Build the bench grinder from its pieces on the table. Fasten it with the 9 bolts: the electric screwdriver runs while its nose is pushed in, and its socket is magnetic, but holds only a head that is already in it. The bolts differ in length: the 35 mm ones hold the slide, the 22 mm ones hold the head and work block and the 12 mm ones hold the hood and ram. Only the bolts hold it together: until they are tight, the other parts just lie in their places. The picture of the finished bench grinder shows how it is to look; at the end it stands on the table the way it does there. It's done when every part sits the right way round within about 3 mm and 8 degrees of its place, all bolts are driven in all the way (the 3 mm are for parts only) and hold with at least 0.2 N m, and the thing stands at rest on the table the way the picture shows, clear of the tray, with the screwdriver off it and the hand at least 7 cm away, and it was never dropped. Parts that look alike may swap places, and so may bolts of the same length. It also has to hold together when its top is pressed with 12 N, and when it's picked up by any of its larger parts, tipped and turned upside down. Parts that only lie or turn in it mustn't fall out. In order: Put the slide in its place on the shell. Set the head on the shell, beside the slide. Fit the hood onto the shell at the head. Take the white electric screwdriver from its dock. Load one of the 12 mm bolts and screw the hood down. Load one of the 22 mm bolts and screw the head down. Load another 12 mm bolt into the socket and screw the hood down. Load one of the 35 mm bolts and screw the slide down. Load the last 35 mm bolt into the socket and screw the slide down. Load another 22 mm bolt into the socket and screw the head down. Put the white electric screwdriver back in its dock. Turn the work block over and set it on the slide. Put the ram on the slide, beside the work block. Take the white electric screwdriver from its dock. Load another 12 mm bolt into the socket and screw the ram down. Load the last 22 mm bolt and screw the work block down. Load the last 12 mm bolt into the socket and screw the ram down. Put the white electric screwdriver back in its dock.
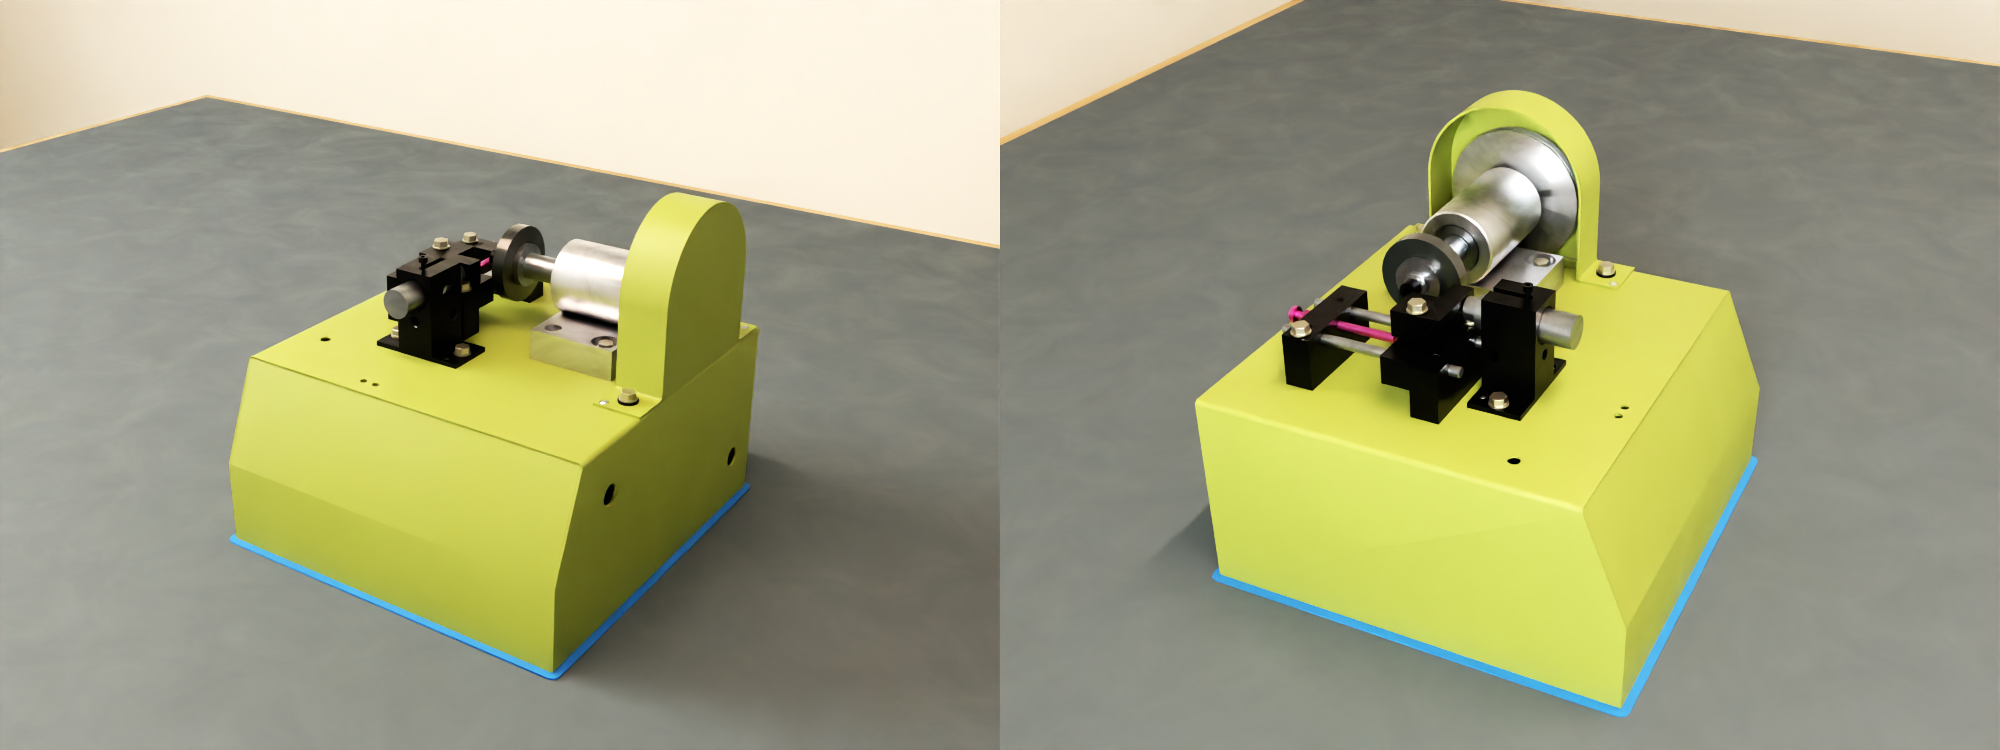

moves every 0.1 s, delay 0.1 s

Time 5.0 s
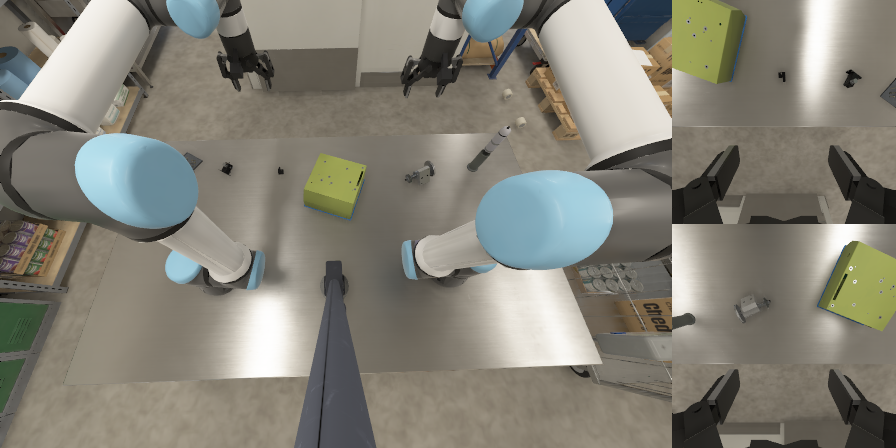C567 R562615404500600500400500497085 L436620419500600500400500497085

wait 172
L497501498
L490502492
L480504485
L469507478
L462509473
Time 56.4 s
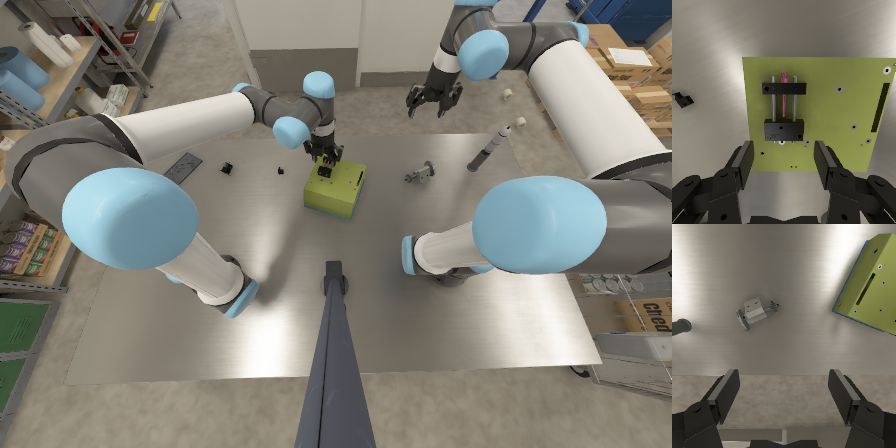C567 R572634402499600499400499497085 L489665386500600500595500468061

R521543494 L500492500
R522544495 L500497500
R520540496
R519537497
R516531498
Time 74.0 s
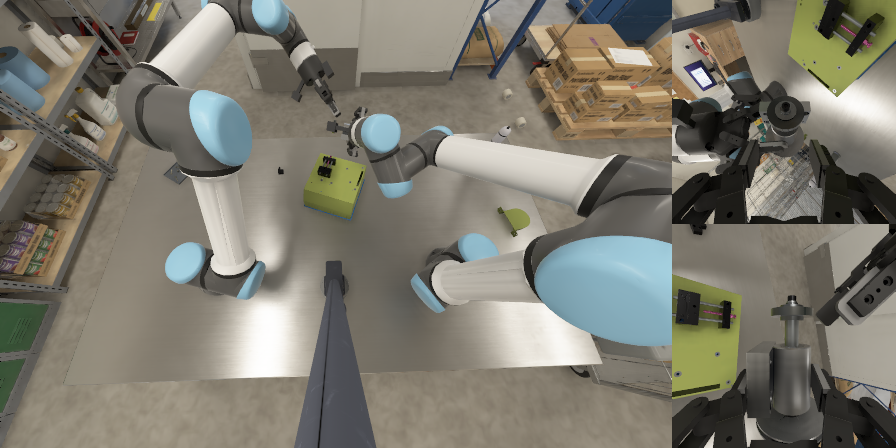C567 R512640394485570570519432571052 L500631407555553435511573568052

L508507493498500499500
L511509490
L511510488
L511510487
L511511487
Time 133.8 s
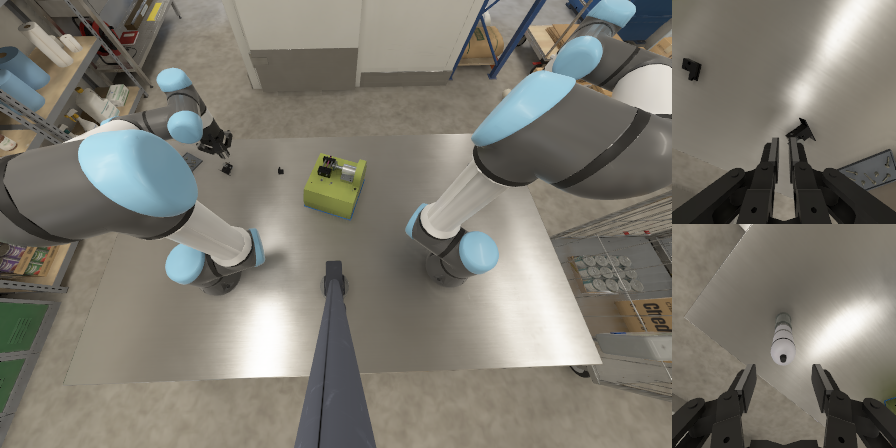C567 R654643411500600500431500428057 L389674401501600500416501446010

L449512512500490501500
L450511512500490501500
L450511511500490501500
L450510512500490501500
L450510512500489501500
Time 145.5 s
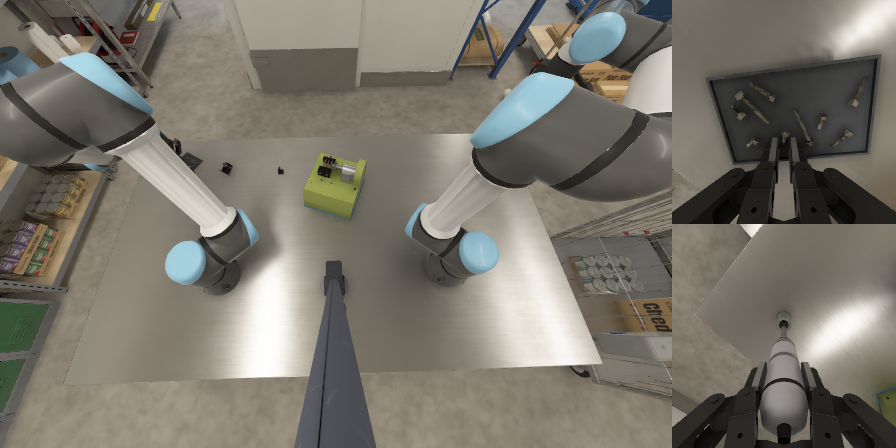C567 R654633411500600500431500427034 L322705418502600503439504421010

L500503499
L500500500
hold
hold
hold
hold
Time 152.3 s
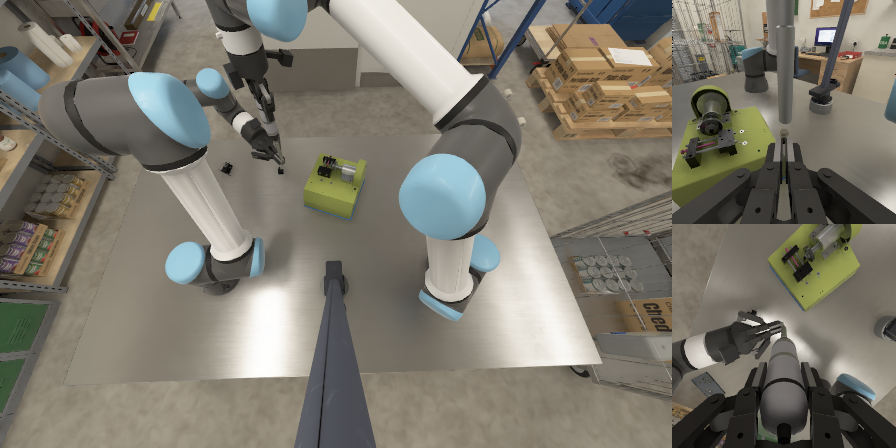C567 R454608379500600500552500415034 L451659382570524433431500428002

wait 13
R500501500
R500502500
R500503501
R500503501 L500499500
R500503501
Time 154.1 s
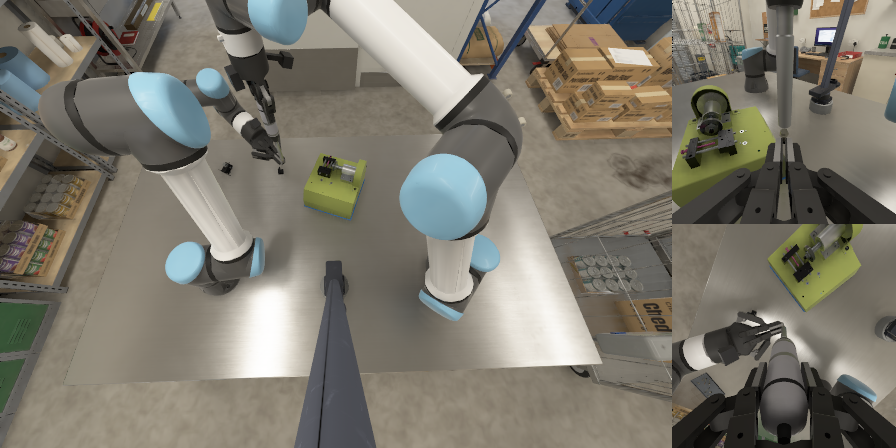C567 R454609380500600499552499415034 L451659382570524433431500428002

R500502500
hold
hold
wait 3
R500500500
R500501500
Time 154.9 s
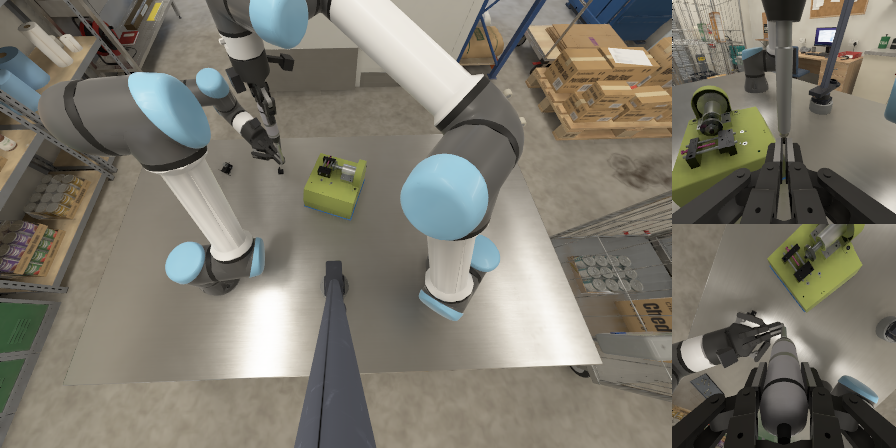C567 R454610380500600500552500415034 L451659382570524433431500428002

R501501500500510500500
R501500500500533500500
R501500500500551500500
R500500499500556499500
R500499499500556499500
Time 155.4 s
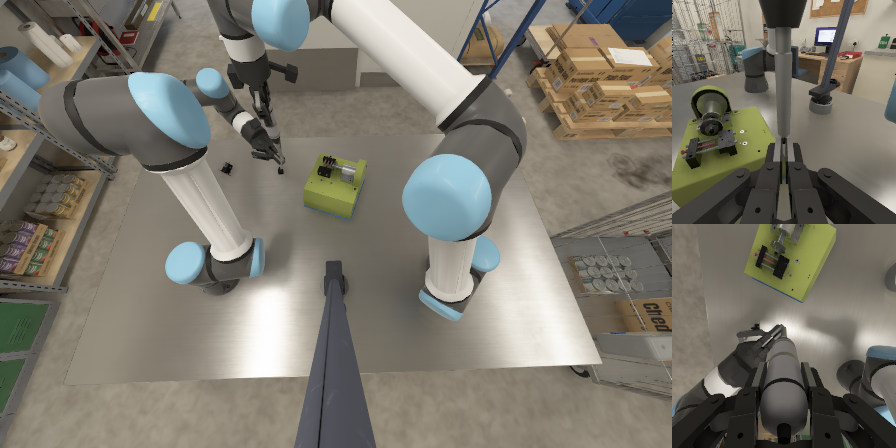C567 R454611380500600500500500400034 L451659382570524433431500428003

R500498499500557499500
R500499500500534499500
R500499501500489499500
R500499501500456500500
R500499501500445500500
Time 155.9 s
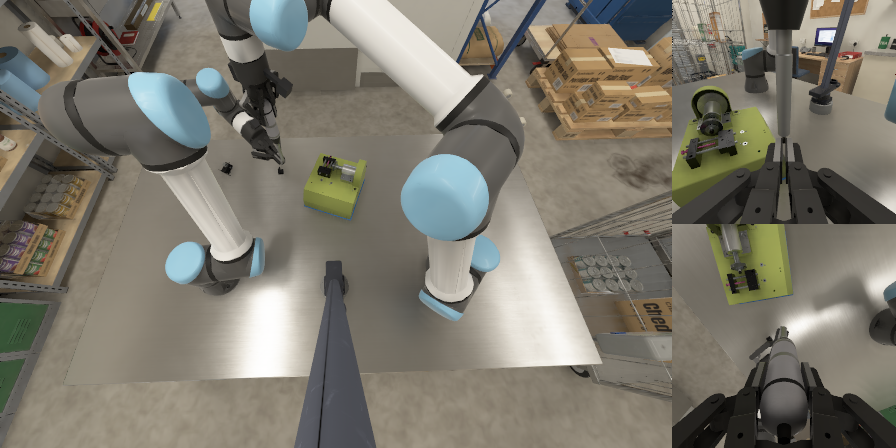C567 R454611380500600499461499408034 L451659382570523433431500428003

R499499501501444500500
R500499501501444500500
R500499500501466500500
R501499500501511500500
R501499500501544500500
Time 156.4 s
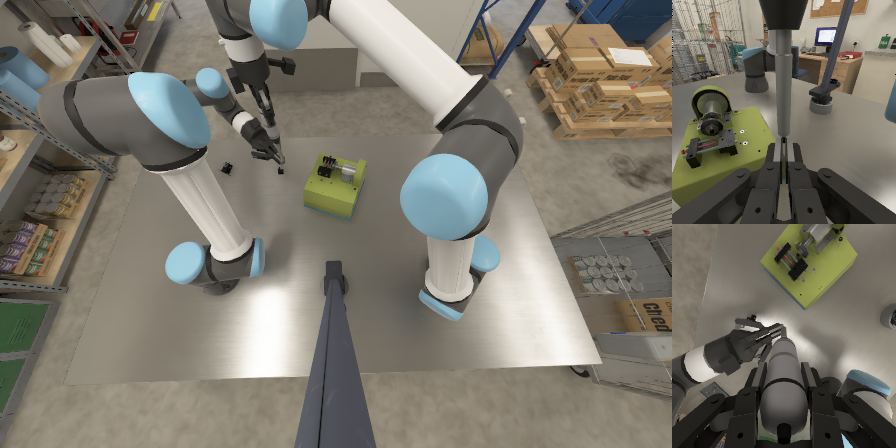C567 R454611380501600500539499408034 L451659382570524433431500428002

R501499500501556500500
R500499499501557500500
R500499499501556500500
R500499500501535500500
R500500500501490500500
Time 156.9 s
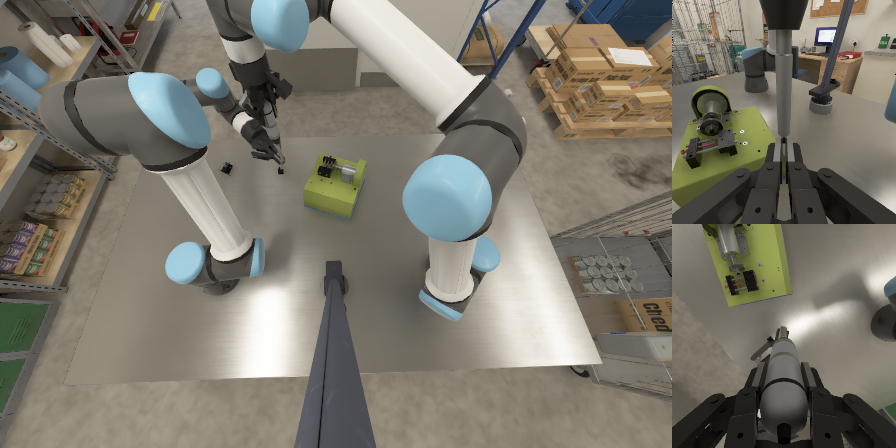C567 R454611379500600500441500419034 L451659382570524433431500428003

R500500500501456499500
R499500501501444499500
R499500501500444499500
R499500502500443500500
R500500501501457500500
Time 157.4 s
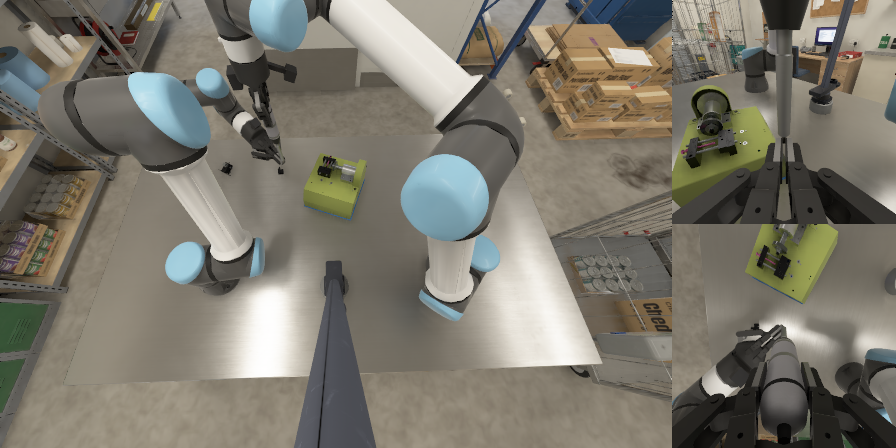C567 R453611380501600500523500403034 L451659382570524433431500428003

R501500500501483500500
R501500500501501500500
hold
hold
hold
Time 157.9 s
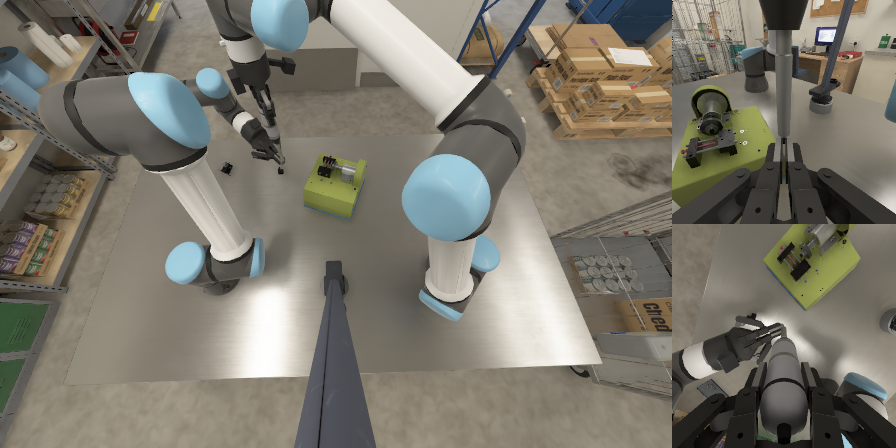C567 R454611380500600500546500411034 L451659382570524433431500428002

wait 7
L500500499500500500514
L500500499500500500511
hold
hold
hold
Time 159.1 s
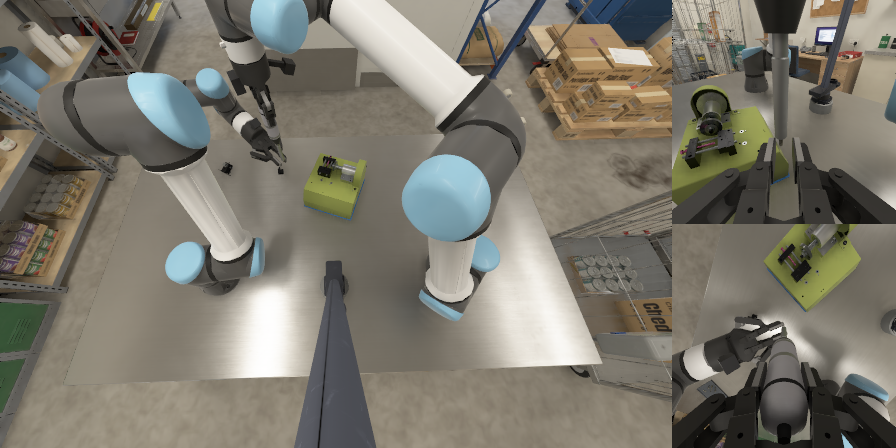C567 R454612380500600501546500411034 L451659381570524433431500428017

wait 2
R500498500499500500500
hold
R500499500
hold
R502498498
R505496495
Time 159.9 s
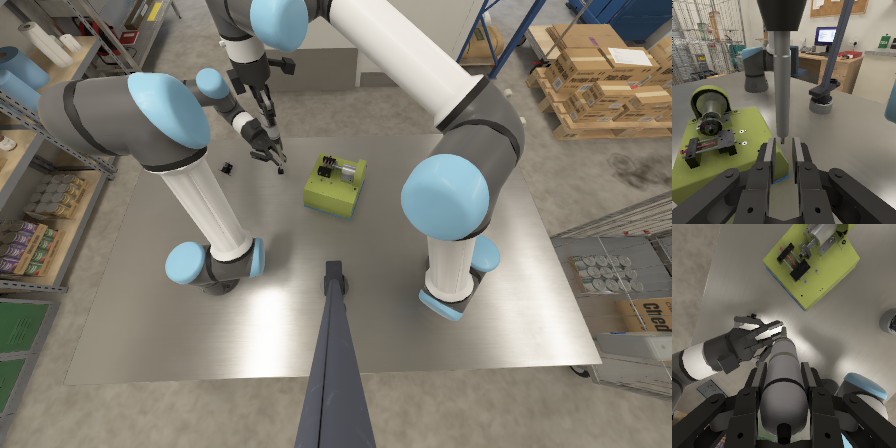C567 R454612380501600500546499411034 L451659381570524433431500428017

R514494494
R524494495500499500500
R535494500
R544497506500498500500
R548498511500498500500
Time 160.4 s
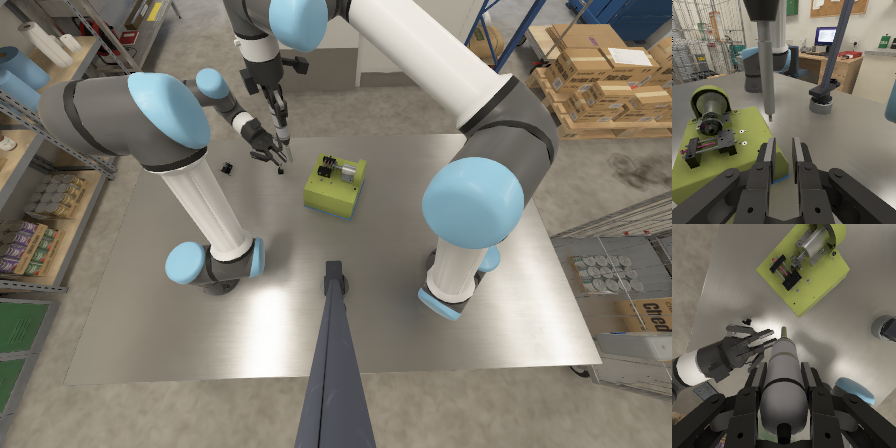C567 R464610378500600500546500411034 L451659381570524433431500428017

R549499513500498500500
R550500512
R550501512501499499500
R549501512501498499500
R549501512
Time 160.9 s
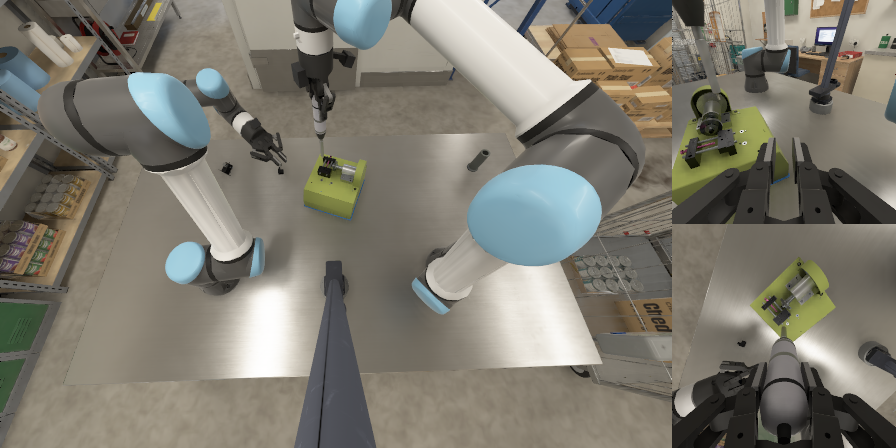C567 R491610384499600500549500413034 L451659381570524433431500428017

R548501512500499499500
R548501513500499499500
R548507513500499499500
R543514512500498499500
R531525509
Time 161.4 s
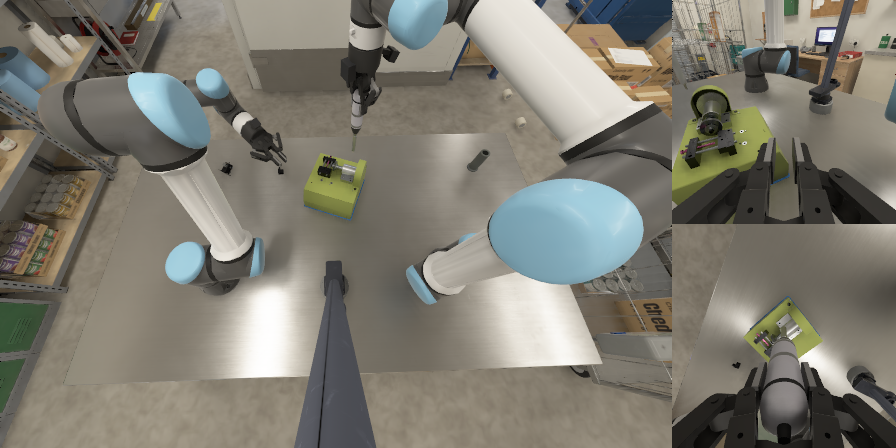C567 R518613391499600500552500414034 L451659381570524433431500428017

R517534504
R506535501
R501531500
R499523500
R499516500
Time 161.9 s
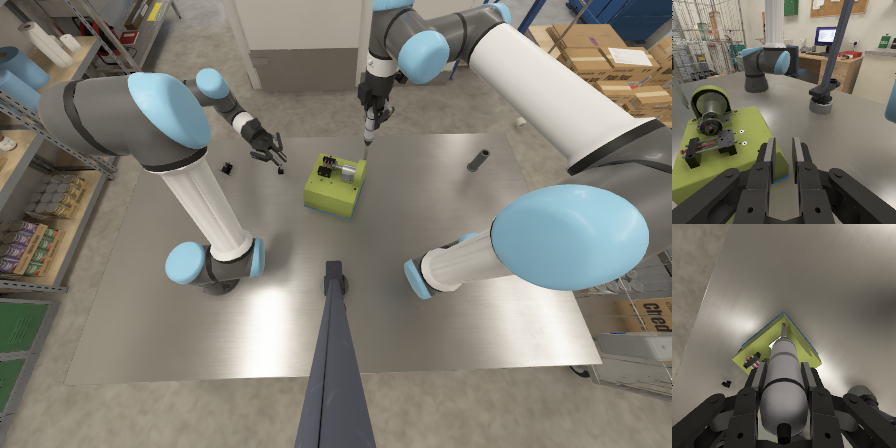C567 R527630393500600499553499415034 L451659381570524433431500428017

R499509500
hold
hold
hold
hold
hold
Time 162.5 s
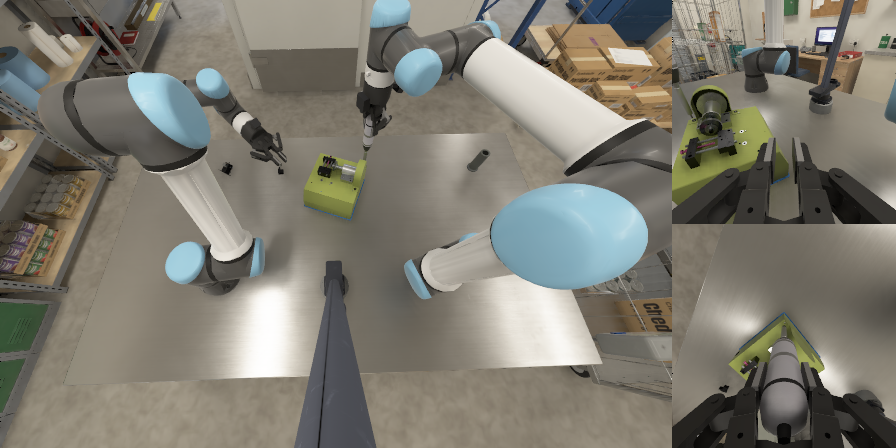C567 R527635393500600500553500415034 L451659381570524433431500428017

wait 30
R500500500
R499501500
R499502500
R499502499
hold
R500500500
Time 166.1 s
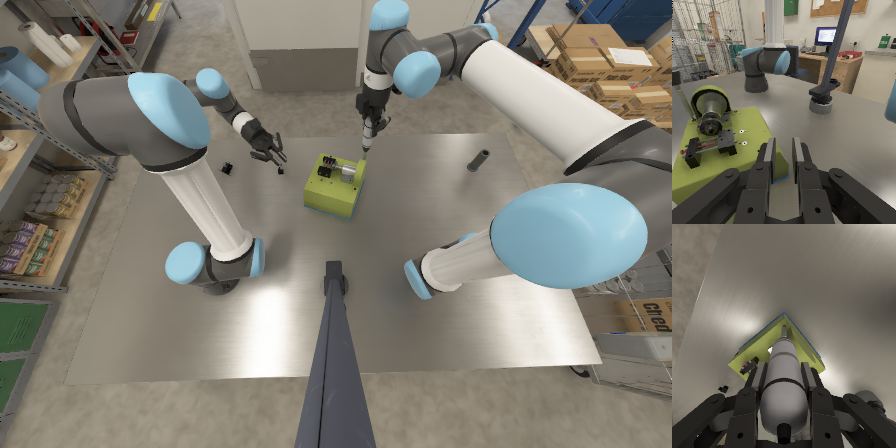C567 R526636393500600500553500415034 L451659381570524433431500428017

R500502500
R500503500
R500503500
R500503500
R500503500
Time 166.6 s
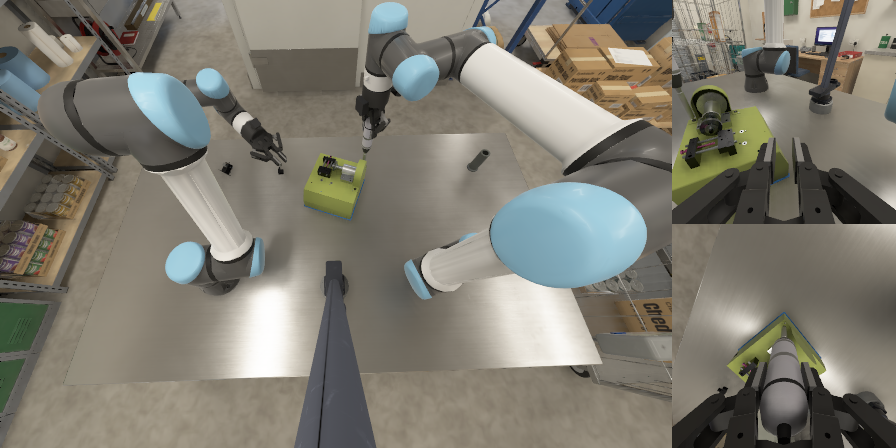C567 R526637393500600500553499415034 L451659381570524433431500428017

R500503500
hold
R500499500
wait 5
R500501500
R500502500
R500504500
hold
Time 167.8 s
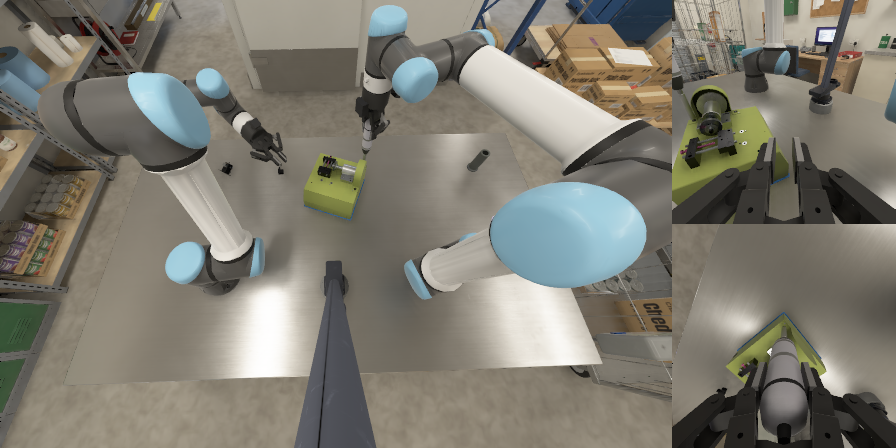C567 R526638393500600499553499415034 L451659381570524433431500428017

hold
R500503500
R500504500
hold
hold
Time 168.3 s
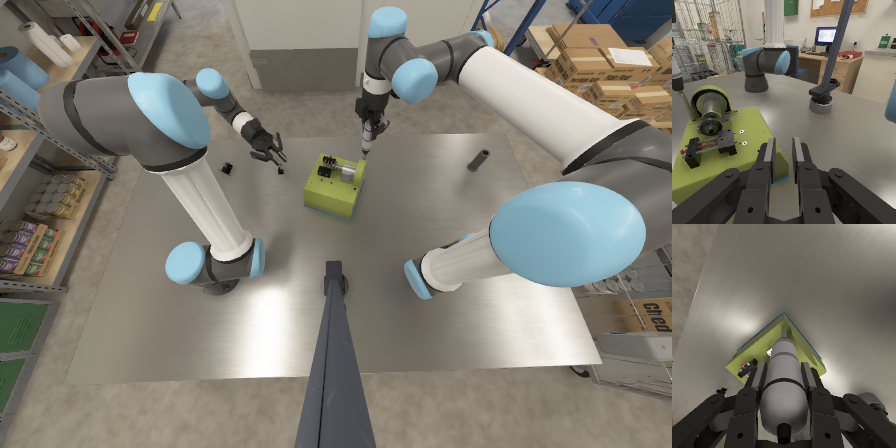C567 R526639393500600499553499415034 L451659381570524433431500428017

R500504500
hold
hold
hold
R500504500
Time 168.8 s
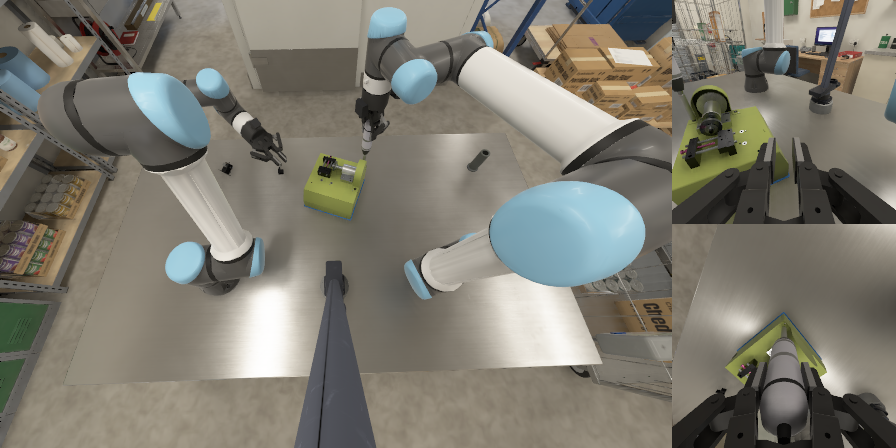C567 R526639393500600499553499415034 L451659381570524433431500428017

hold
R500504500
hold
hold
R500504500
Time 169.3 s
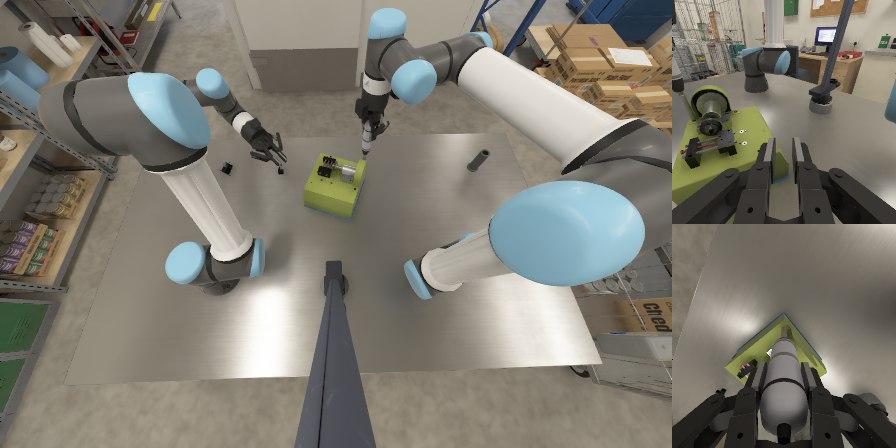C567 R526640393500600499553499415034 L451659381570524433431500428017

hold
R500504500
hold
R500504499
hold
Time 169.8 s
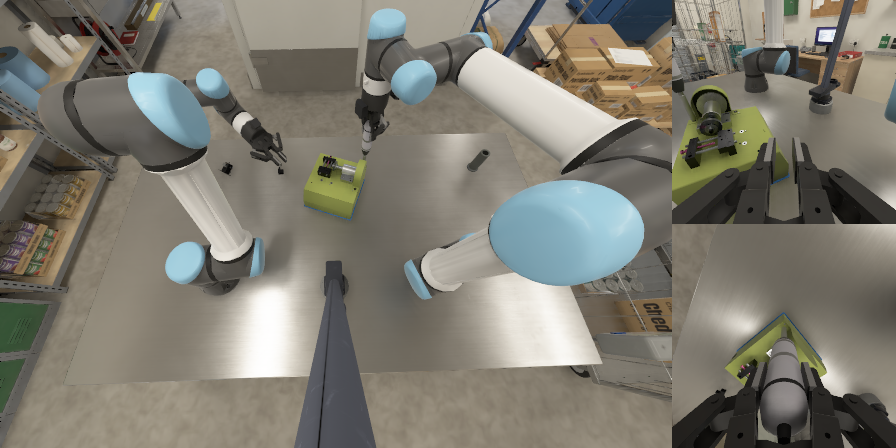C567 R526640393500600499553499415034 L451659381570524433431500428017

R500504500
hold
R500504500
hold
R500504500
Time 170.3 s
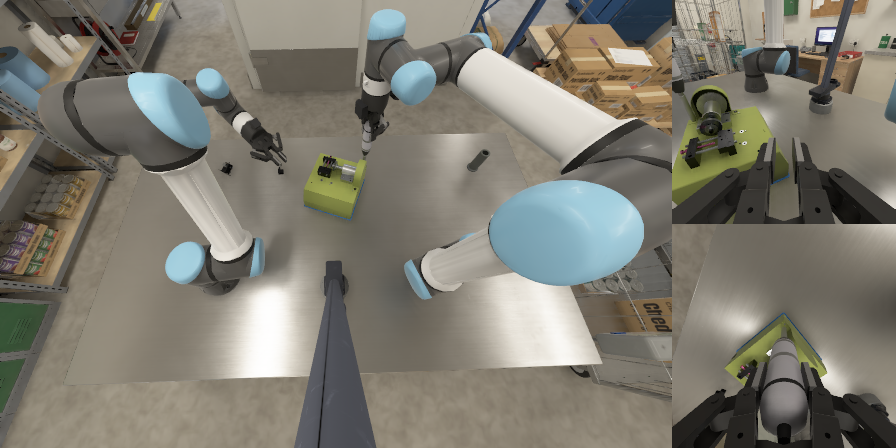C567 R526640393501600499553499415034 L451659381570524433431500428017

hold
hold
R500504499
hold
hold
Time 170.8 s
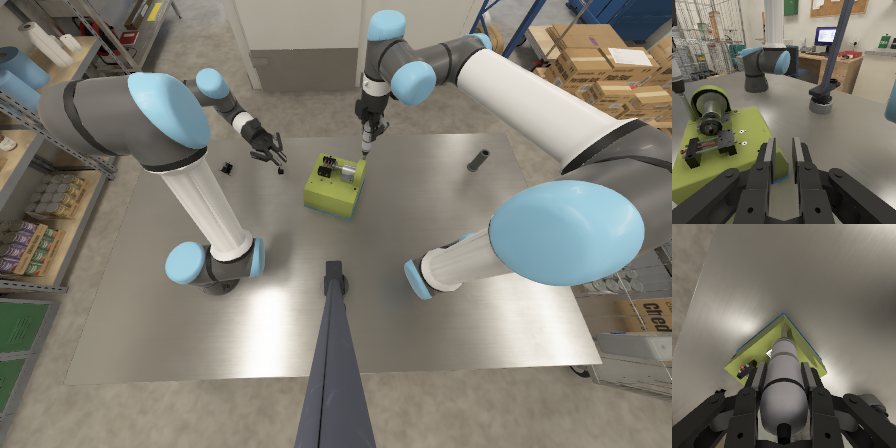C567 R526640393500600499553499415034 L451659381570524433431500428017

R500504500
hold
R500505500
hold
hold
hold
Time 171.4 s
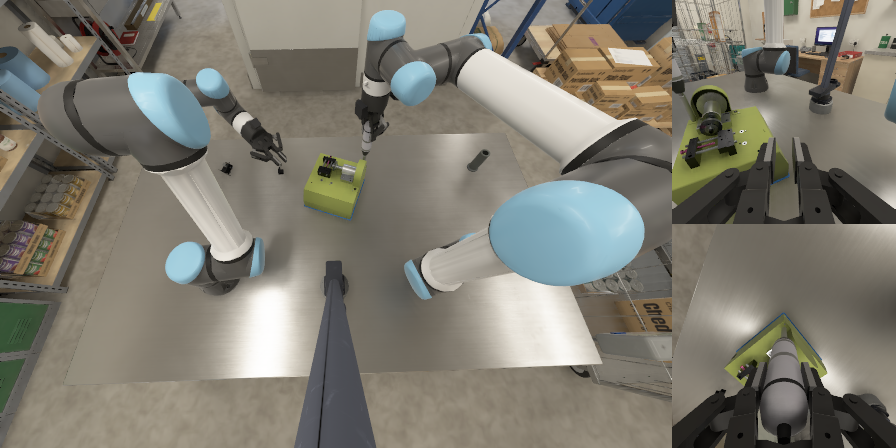C567 R526640393501600499553499415034 L451659381570524433431500428017

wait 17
R500503500
R500499500
R500495500
R500491500
R500489500
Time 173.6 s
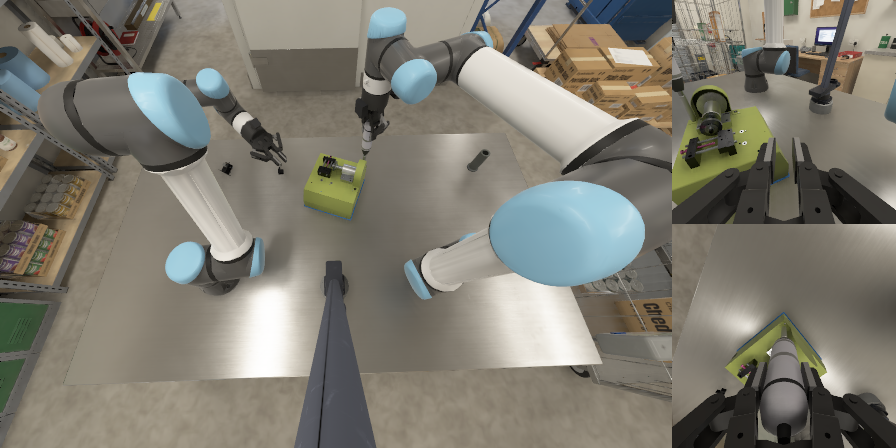C567 R526639393500600499553499415034 L451659381570524433431500428017

R500491500
hold
hold
hold
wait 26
R500496500 L496501501502502500496
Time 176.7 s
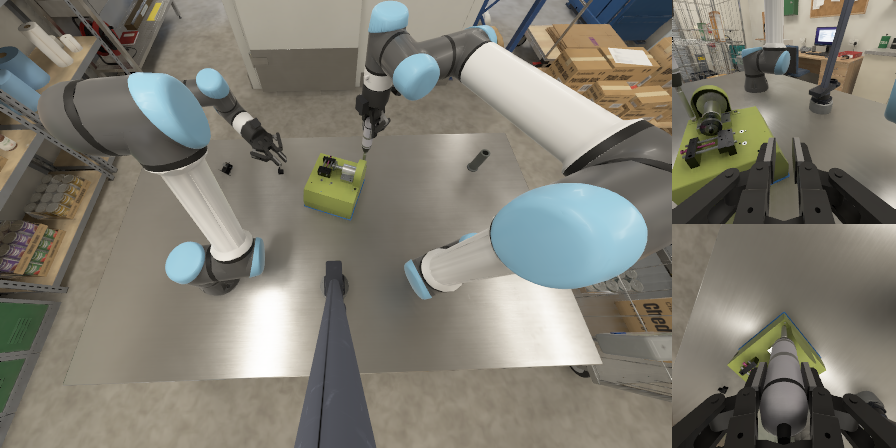C567 R526637393500600500553500415034 L451659381570524433431500428017

R500487500 L486504503505506500500
R500477500 L474507505509511499500
R500468501 L463510508514516499500
R500465500 L455512510518520499500
R500467500 L451514510519522499500
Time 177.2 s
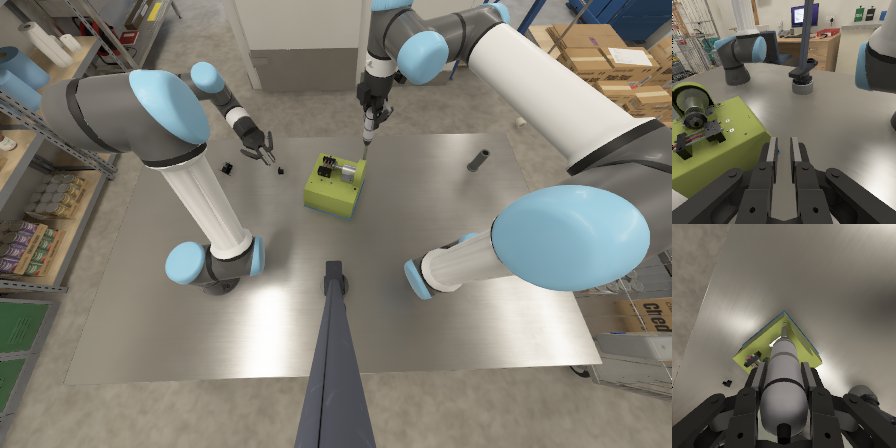C567 R526626393500600500553500415034 L438663384557535426419512443013

R500472500 L449515511520523499500
R500478500 L449514512520524499500
R500485500 L450514512520524499500
R500493500 L449514511520523500500
R500498500 L449514512521523500500
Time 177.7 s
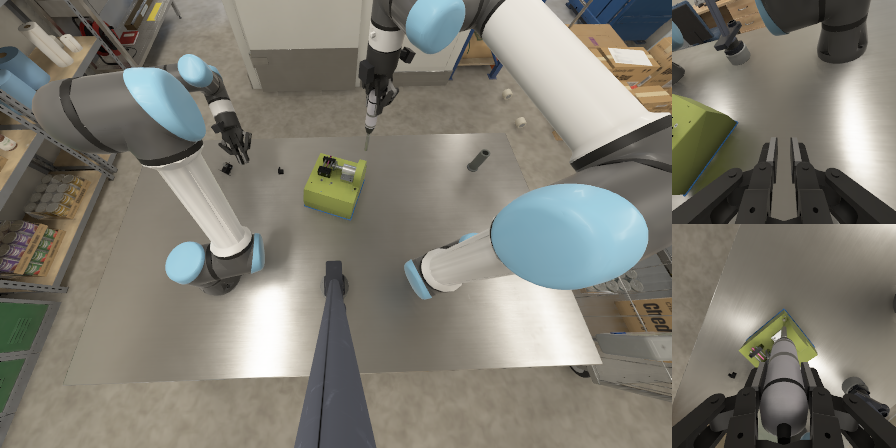C567 R526614393500600500553500415034 L410670391528561426405529488013

L450514513521524500500
L450514513521524500500
L450513513521524500500
L450513512521523500500
L449513513521523500500
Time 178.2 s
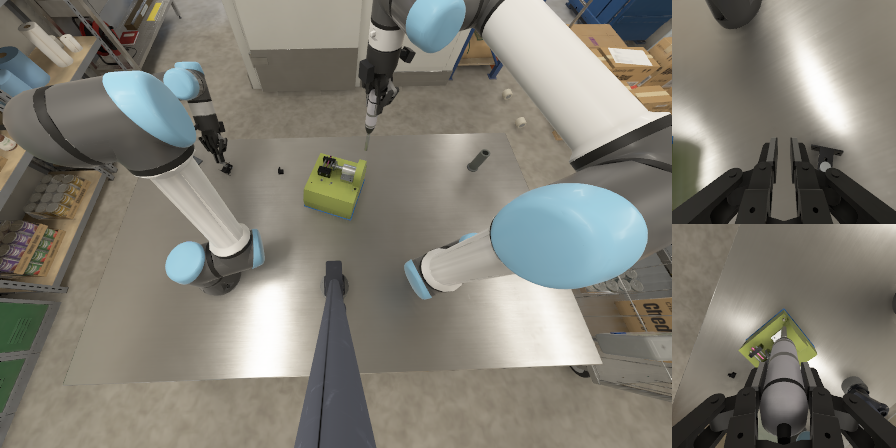C567 R526614393500600500553500415034 L383678398502585448412526539013

L449513513521523500500
L450513514521523500500
L450513513521523500500
L450513513522523500500
L451514513522523499500
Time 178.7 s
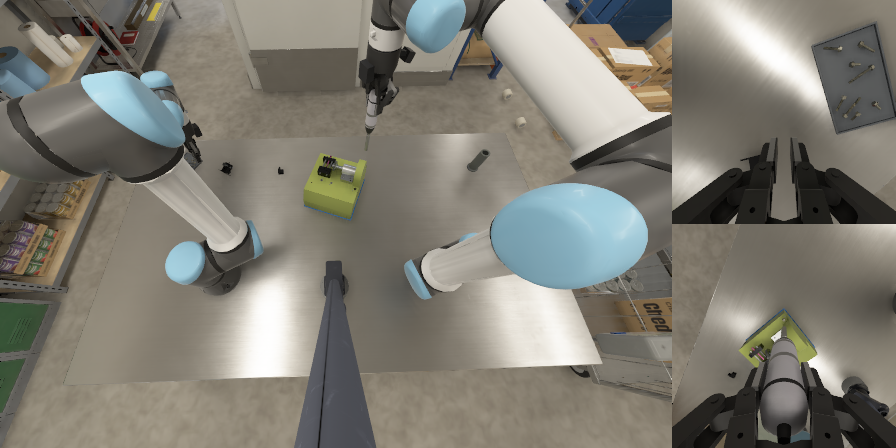C567 R526614393500600500553500415034 L352686406490599489441503580013

L454516512520522500500
L460519510517519500500
L472521507513513500500
L481523505509509500500
L492520502505504501500
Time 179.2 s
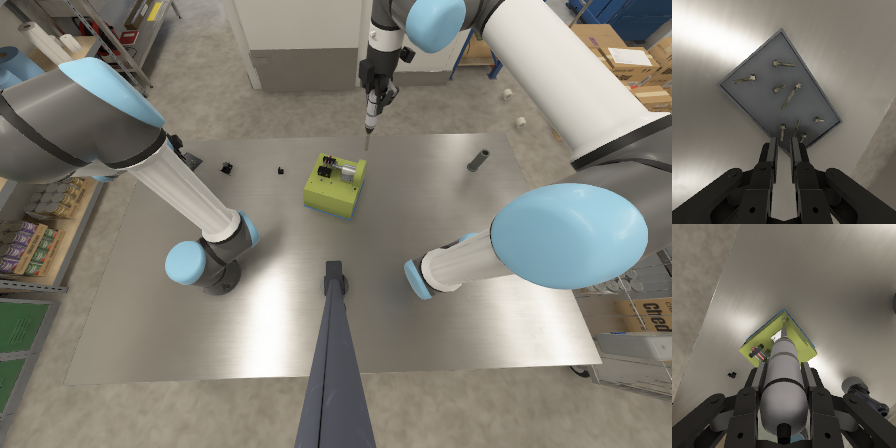C567 R526614393500600500553500415034 L335695411493598517465482592013

L498516500
hold
hold
L500500501
hold
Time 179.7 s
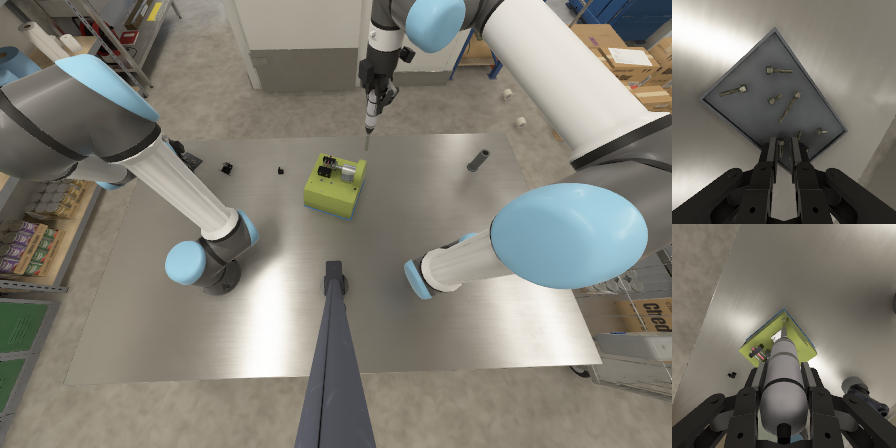C567 R526614393500600500553500415034 L333700411493598520467479592013

L500500500
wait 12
L501501500500501500500
L501503501
L502504501500502500500
L502504501
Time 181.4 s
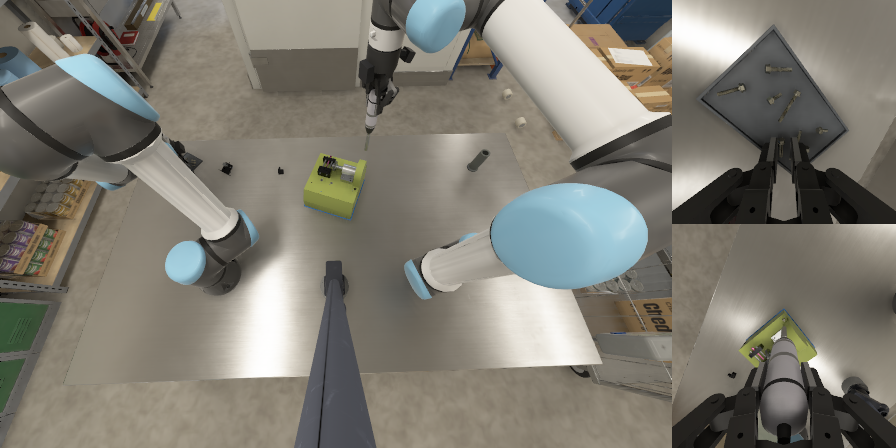C567 R526614393500600500553500415034 L334701412493598520468479592013

L501503501500501500500
L500503500
L500504500
L500504500
L500503500
